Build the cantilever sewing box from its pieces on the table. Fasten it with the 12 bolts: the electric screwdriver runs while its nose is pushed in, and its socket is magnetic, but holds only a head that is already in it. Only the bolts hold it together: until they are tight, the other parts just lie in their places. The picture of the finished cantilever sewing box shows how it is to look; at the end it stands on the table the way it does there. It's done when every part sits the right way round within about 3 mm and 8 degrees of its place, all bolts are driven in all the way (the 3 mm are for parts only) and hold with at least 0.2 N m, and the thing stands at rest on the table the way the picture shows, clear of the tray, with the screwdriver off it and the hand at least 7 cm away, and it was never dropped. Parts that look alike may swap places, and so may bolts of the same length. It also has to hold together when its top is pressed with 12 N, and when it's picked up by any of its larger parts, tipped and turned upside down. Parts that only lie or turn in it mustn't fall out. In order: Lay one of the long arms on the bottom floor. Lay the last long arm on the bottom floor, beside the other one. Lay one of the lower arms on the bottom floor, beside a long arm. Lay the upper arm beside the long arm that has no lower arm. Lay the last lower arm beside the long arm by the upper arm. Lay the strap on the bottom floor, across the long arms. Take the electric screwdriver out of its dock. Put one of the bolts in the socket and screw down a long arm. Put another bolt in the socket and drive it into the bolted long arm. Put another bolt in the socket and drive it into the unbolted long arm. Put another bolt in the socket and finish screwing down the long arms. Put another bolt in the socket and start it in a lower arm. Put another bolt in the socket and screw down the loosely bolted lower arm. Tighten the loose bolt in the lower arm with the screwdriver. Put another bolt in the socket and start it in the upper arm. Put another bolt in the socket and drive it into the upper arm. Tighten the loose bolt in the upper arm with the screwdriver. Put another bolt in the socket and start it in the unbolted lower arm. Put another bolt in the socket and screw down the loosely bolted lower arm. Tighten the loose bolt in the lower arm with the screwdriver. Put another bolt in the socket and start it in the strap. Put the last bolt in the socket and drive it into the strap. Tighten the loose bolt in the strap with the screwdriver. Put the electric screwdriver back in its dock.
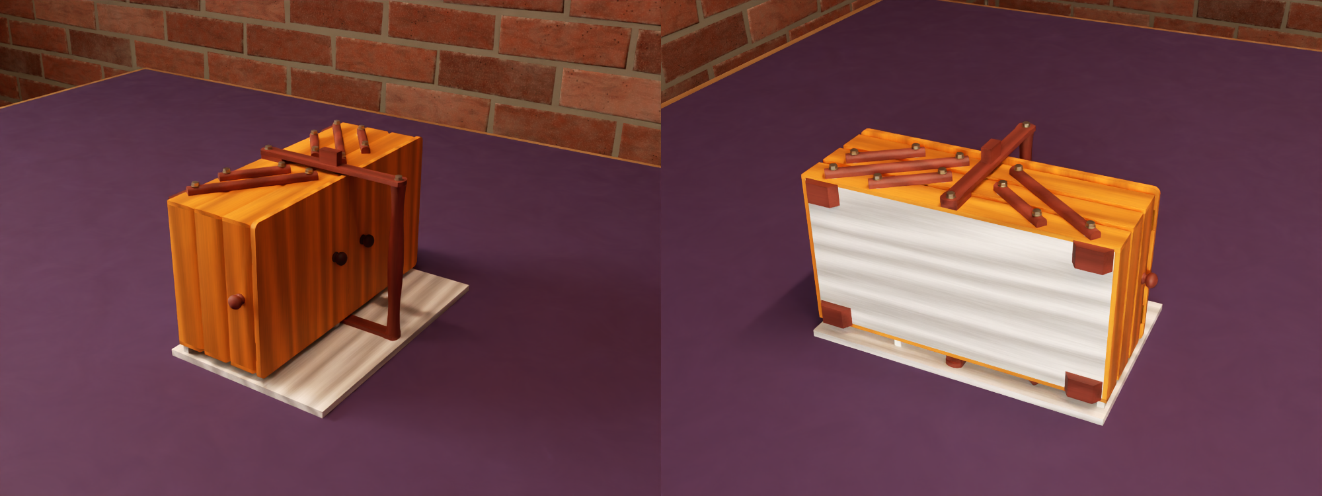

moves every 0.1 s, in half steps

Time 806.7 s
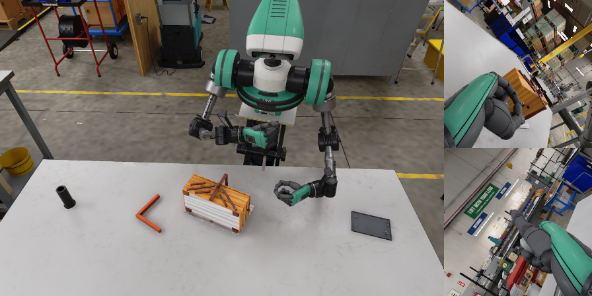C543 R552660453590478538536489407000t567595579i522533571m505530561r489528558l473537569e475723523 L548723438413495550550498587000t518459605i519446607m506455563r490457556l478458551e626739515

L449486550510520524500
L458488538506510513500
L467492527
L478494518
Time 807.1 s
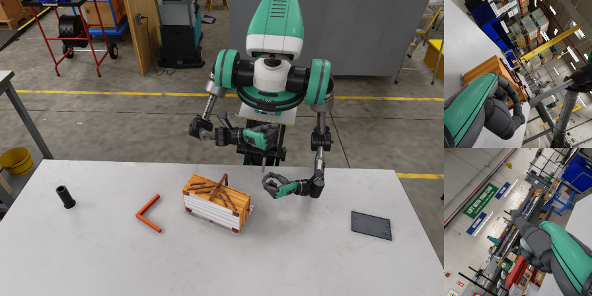C543 R552661453590478537536489407000t567595579i522533571m505530561r489528558l473537569e475723524 L540720446420482557558500581000t518459605i519446607m506455563r490457556l478458551e620741518

hold
hold
L500498500
hold
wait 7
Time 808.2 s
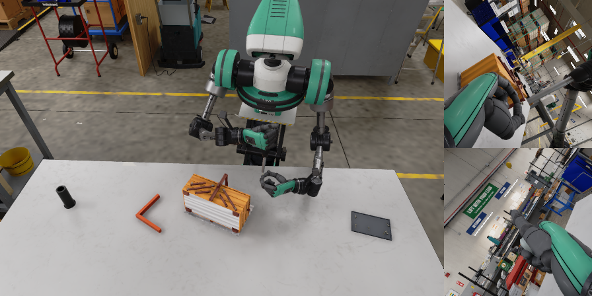C543 R552661453590478537536489407000t567595579i522533571m505530561r489528558l473537569e475723524 L538720447420482557558500581000t518459605i519446607m506455563r490457556l478458551e619741518

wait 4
Lt501496498
hold
hold
Li501505497
hold
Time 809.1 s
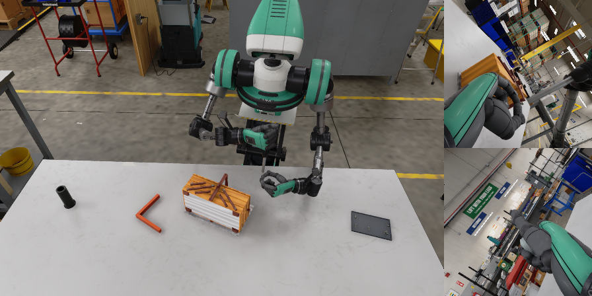C543 R552661453590478537536489407000t567595579i522533571m505530561r489528558l473537569e475723524 L538720447420482557558500581000t518459605i519447607m506455563r490457556l478458551e619741518

hold
hold
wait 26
L501498502500502500500
L499496503502508499500
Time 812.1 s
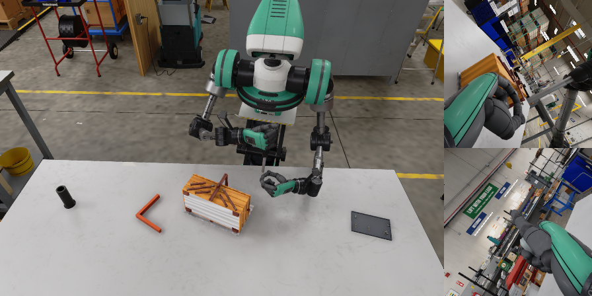C543 R552661453590478537536489407000t567595579i522533571m505530561r489528558l473537569e475723524 L538720448420482558559500581000t518459605i519447607m506455563r490457556l478458551e619741518

L499494503503512501500
L498494501503512501500
L498496501501510502500
L498496501501506502500
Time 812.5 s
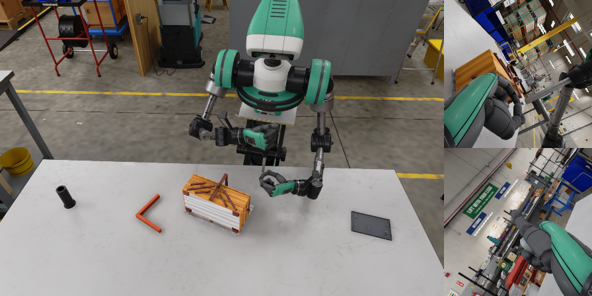C543 R552661453590478537536489407000t567595579i522533571m505530561r489528558l473537569e475723524 L538719448425481564565499576000t518459605i519447607m506455563r490457556l478458551e619740514

hold
hold
L499498503
hold
hold
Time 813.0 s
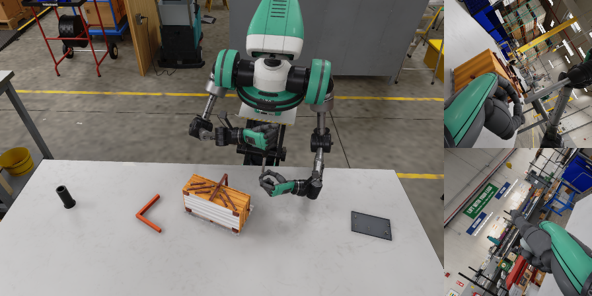C543 R552661453590478537536489407000t567595579i522533571m505530561r489528558l473537569e475723524 L538719448426480564565499576000t518459605i519447607m506455563r490457556l478458551e619740514

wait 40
L500498500
L500492500
L500490500
hold
hold
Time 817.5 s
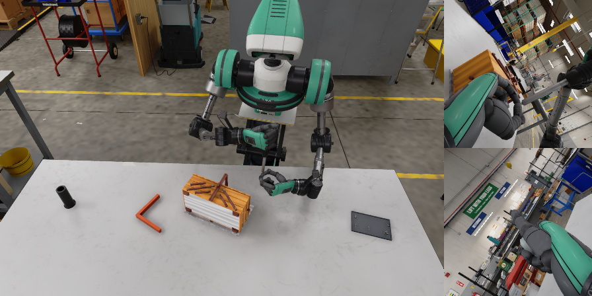C543 R552661453590478537536489407000t567595579i522533571m505530561r489528558l473537569e475723524 L538718448426480564565499576000t518459605i519447607m506455563r490457556l478458551e619740514

L500498500
hold
L500496500
hold
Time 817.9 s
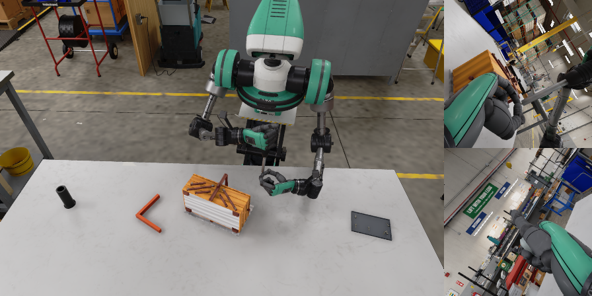C543 R552661453590478537536489407000t567595579i522533571m505530561r489528558l473537569e475723524 L538717448426480564565499576000t518459605i519447607m506455563r490457556l478458551e619740514

L501500502
L501502502
L500504500
L500504500
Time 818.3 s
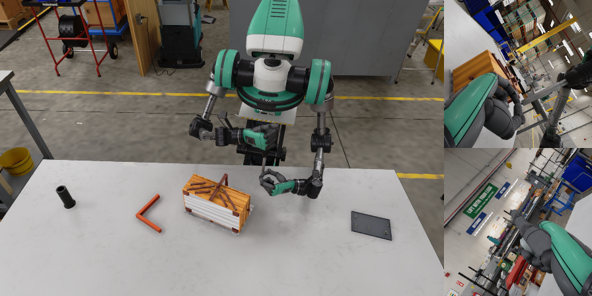C543 R552662453590478537536489407000t567595579i522533571m505530561r489528558l473537569e475723524 L538718448426480564565499576000t518459605i519447607m506455563r490457556l478458551e619740514

hold
hold
hold
hold
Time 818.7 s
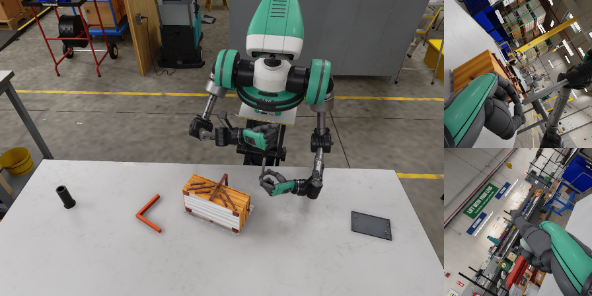C543 R552662453590478537536489407000t567595579i522533571m505530561r489528558l473537569e475723524 L538718448426480564565499576000t519459605i519447607m506455563r490457556l478458551e619740514

hold
hold
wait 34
Ri500502499m500502500r500502500l500501500 L500502500t500496499
Rm500502501r500502501l500501499 Lt500498500i500502499
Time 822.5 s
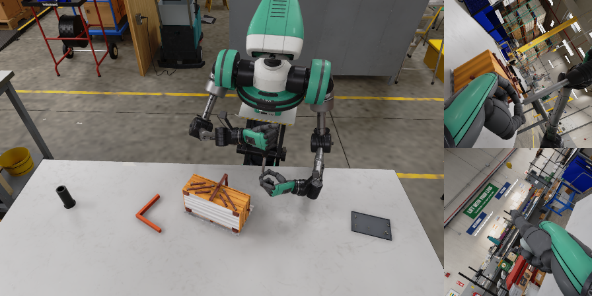C543 R552662453590478537536489407000t567595579i521534572m505530562r489528559l473537570e475723524 L538718448426480564565499576000t519460606i519447607m506455563r490457556l478458551e619740514

Rm500502500 Lt500500499i500499500
R500498500500502500500m500502499 Lt500501500
Ri500501497r500502499 L499498503t500502500i500498500
R501500502500500500500 Lt500503500i500497500
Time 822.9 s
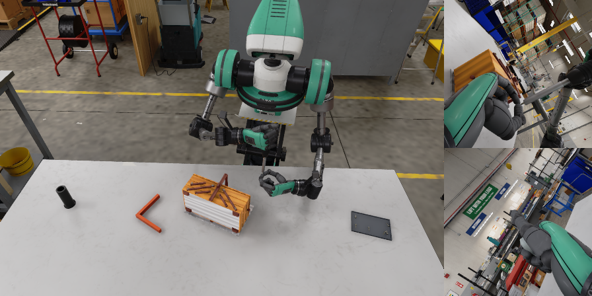C543 R552661453590478537535489407000t567595580i521534573m505530563r489529560l473537570e475723524 L538718448426480564565499576000t519461606i519445607m506455563r490457556l478458551e619740514

R501498502i500500491m500503494r500501493l500500495 Lt500505500i500496500
Lt499505500i499495500m500501505r500502503l501502502
Lm500502507r500501503l500501503
Lm500501507r500502507l500501504
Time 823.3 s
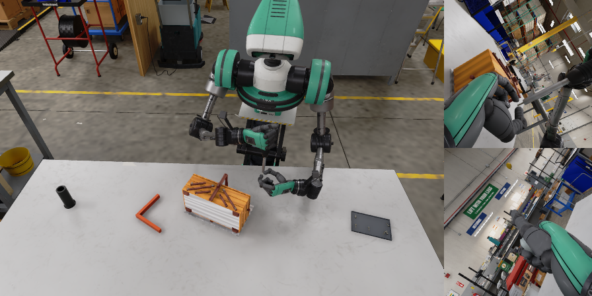C543 R552661453590478537536489407000t567595579i521533571m505530561r489528557l473536568e475723524 L538718448426480564565499576003t518466606i518440607m506457569r490458559l478459553e619740514

Lt500501501i500499501m500500506r500500504l500501503
R498492501 L507500496i500499501m500499503r500500504l501502504
R498482501 L516502488m500500502r500500502
R486478499 L515506482495494491500m500500501r500500502l501501503
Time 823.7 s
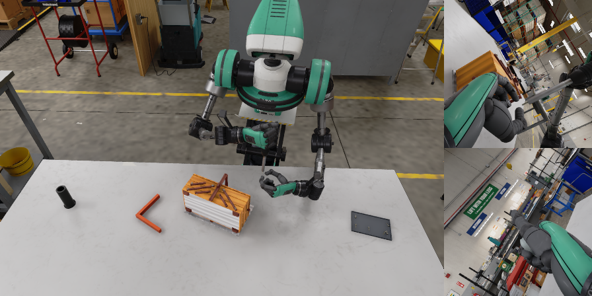C543 R551659453590477537536489407000t567595579i521533571m505530561r489528557l473536568e475723523 L539719446425481564565499576004t518467607i518439608m506457573r490459564l479461558e619739513

R468480498 L504508483487488482500m500500501r500500502
R441488496 L490508492480480472500r500501501
R421496494 L476508499478476464500r500501501
R409502493e469492514 L467508504476472461500m500500501
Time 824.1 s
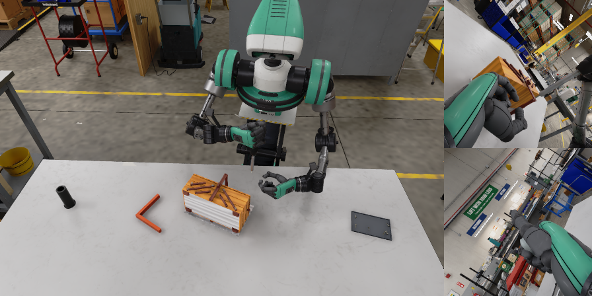C543 R538658451590478537535489407000t567595579i521533571m505530561r489528557l473536568e471721524 L536722444415506553553497585005t518467607i518439608m506457574r490460566l479462559e624739514

R406504492 L464506506474472462500
R406504492 L464508506474472462500
R407502494 L464506503474472462500
R408502491 L471504502478476469500
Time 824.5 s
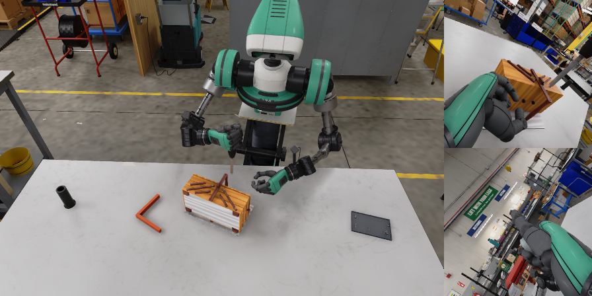C543 R518659450590477537535489407000t567595579i521533571m505530561r489528557l473536568e465719527 L529724444413538532535502594004t518467607i518439608m506457574r490460566l479462559e629738514

R408502491 L478502502484484477500
R408504491 L487502501490490487500
R410504492
R428506493498500501500
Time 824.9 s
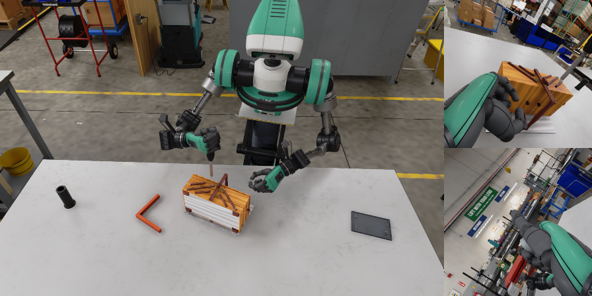C543 R499660447590477537535489407000t567595579i521533570m505530561r489528557l473536568e461715526 L526725444415546524529505595004t518467607i518439608m506457574r490460566l479462559e627738514

R450510495e486486499
R476516499
R491518501
R500514500
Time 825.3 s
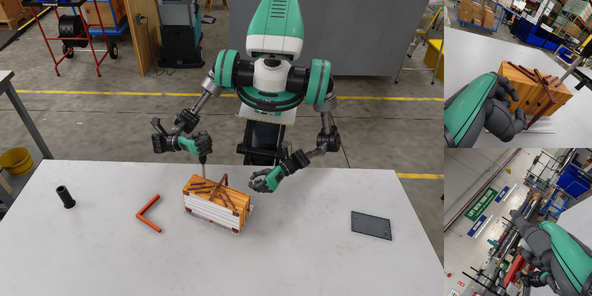C543 R494664447590478537535489407000t567595579i521533570m505530561r489528557l473536568e459714527 L526725444415546524530505595004t518467607i518439608m506457574r490460566l479462559e627738514

hold
hold
hold
hold
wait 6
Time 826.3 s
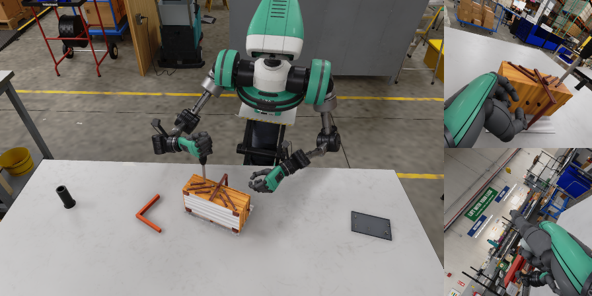C543 R494664447590478537535489407000t567595579i521533570m505530561r489528557l473536568e459714527 L526725444415546524530505595004t518467607i518439608m506457574r490460566l479462559e627738514

hold
hold
hold
hold
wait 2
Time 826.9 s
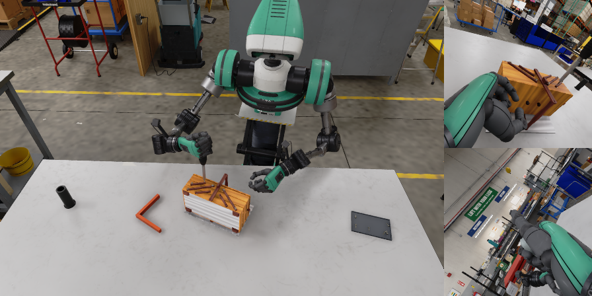C543 R494664447590478537535489407000t567595579i521533570m505530561r489528557l473536568e459714527 L526725444415546524530505595004t518467607i518439608m506457574r490460566l479462559e627738514

hold
hold
hold
hold
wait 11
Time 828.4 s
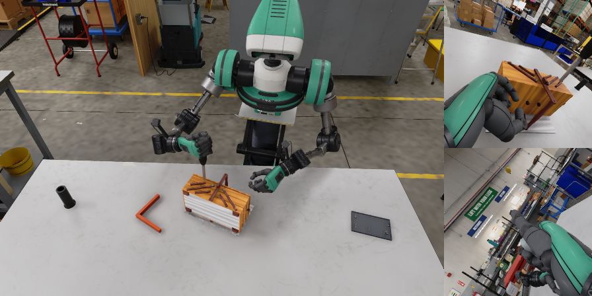C543 R494664447590478537535489407000t567595579i521533570m505530561r489528557l473536568e459714527 L526725444415546524530505595004t518467607i518439608m506457574r490460566l479462559e627738514

hold
hold
hold
hold
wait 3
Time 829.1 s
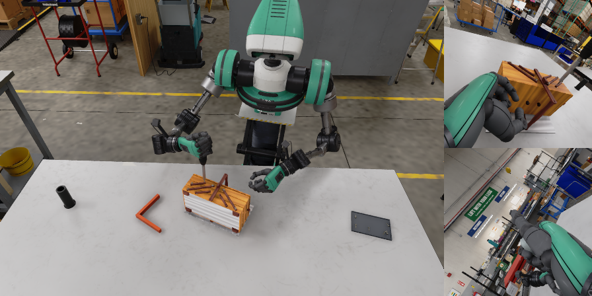C543 R494664447590478537535489407000t567595579i521533570m505530561r489528557l473536568e459714527 L526725444415546524530505595004t518467607i518439608m506457574r490460566l479462559e627738514

hold
hold
hold
hold
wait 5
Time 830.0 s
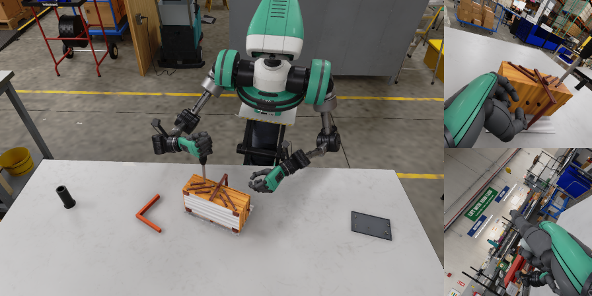C543 R494664447590478537535489407000t567595579i521533570m505530561r489528557l473536568e459714527 L526725444415546524530505595004t518467607i518439608m506457574r490460566l479462559e627738514

hold
hold
hold
hold
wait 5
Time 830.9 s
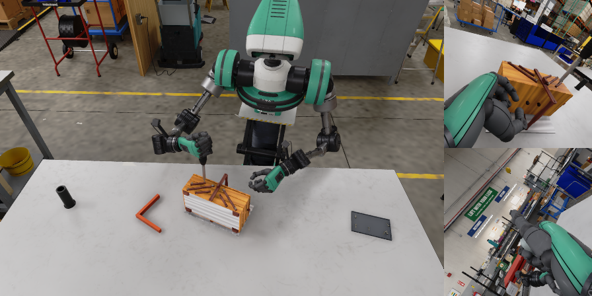C543 R494664447590478537535489407000t567595579i521533570m505530561r489528557l473536568e459714527 L526725444415546524530505595004t518467607i518439608m506457574r490460566l479462559e627738514

hold
hold
hold
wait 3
R499500503
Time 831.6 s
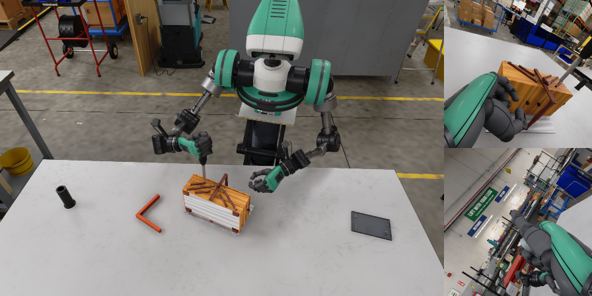C543 R494664447590478537535489407000t567595579i521533570m505530561r489528557l473536568e459714527 L526725444415546524530505595004t518467607i518439608m506457574r490460566l479462559e627738514

hold
R498502504
hold
hold
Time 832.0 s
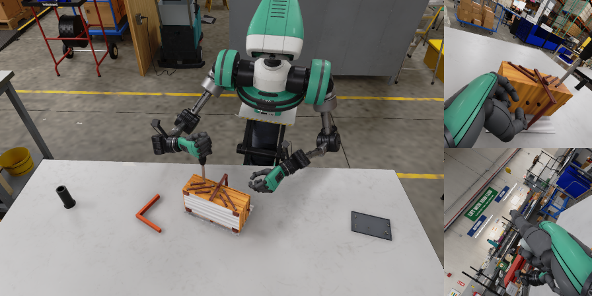C543 R494665447590478537535489407000t567595579i521533570m505530561r489528557l473536568e459715527 L526725444415546524530505595004t518467607i518439608m506457574r490460566l479462559e627738514

hold
R500498500
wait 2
R501500502
hold
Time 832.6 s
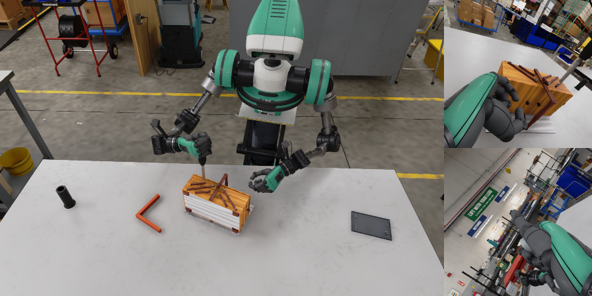C543 R494665447590478537535489407000t567595579i521533570m505530561r489528557l473536568e459715527 L526725444415546524530505595004t518467607i518439608m506457574r490460566l479462559e627738514

hold
hold
hold
hold
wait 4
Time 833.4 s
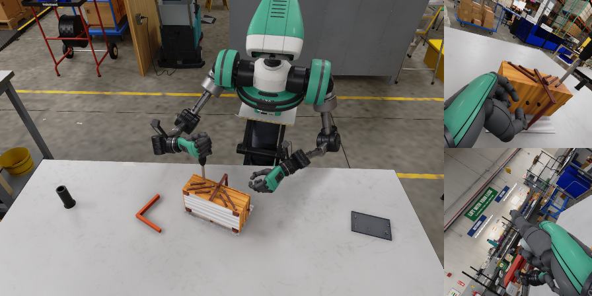C543 R494665447590478537535489407000t567595579i521533570m505530561r489528557l473536568e459715527 L526725444415546524530505595004t518467607i518439608m506457574r490460566l479462559e627738514

hold
hold
hold
hold
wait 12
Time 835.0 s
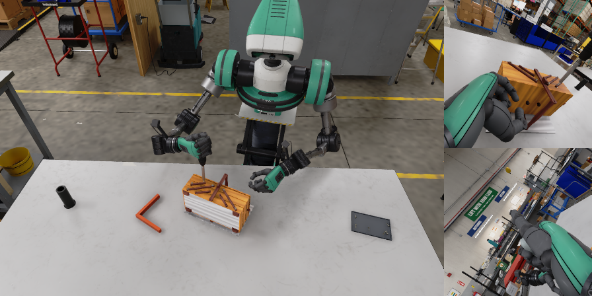C543 R494665447590478537535489407000t567595579i521533570m505530561r489528557l473536568e459715527 L526725444415546524530505595004t518467607i518439608m506457574r490460566l479462559e627738514

hold
hold
hold
hold
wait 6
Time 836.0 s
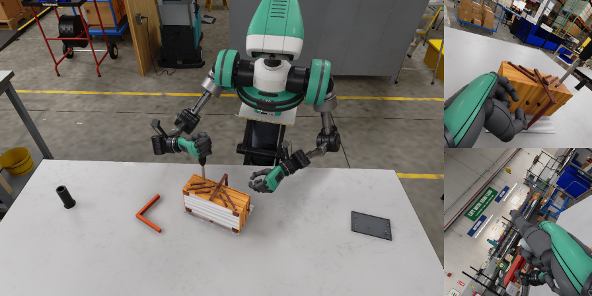C543 R494665447590478537535489407000t567595579i521533570m505530561r489528557l473536568e459715527 L526725444415546524530505595004t518467607i518439608m506457574r490460566l479462559e627738514

hold
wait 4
R501500502
R501504502
hold
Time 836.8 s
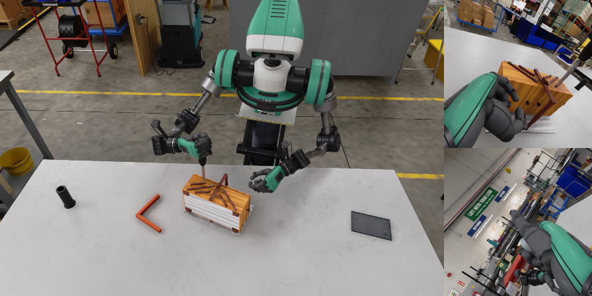C543 R494666447590478537535489407000t567595579i521533570m505530561r489528557l473536568e459715528 L526725444415546524530505595004t518467607i518439608m506457574r490460566l479462559e627738514

hold
R500500500
hold
hold
R501498502
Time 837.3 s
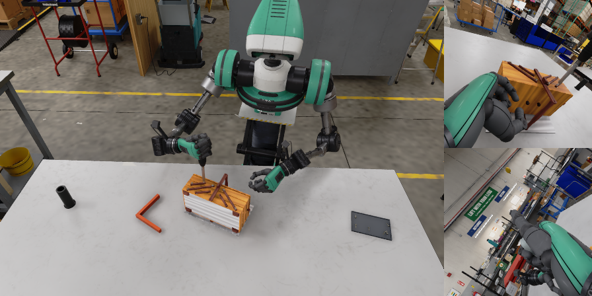C543 R494666447590478537535489407000t567595579i521533570m505530561r489528557l473536568e460715528 L526725444415546524530505595004t518467607i518439608m506457574r490460566l479462559e627738514

hold
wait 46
R500498504
R500500504
R500502504
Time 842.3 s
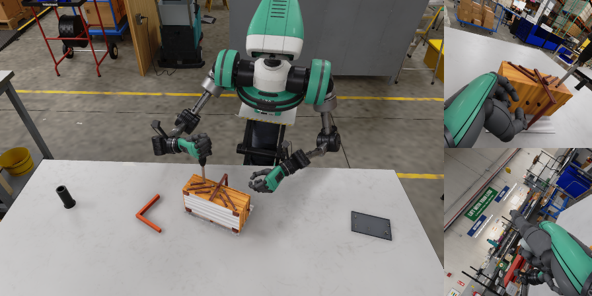C543 R494667448590478537535489407000t567595579i521533570m505530561r489528557l473536568e459715528 L526725444415546524530505595004t518467607i518439608m506457574r490460566l479462559e627738514

R501502502
R500502500
R500502500
hold
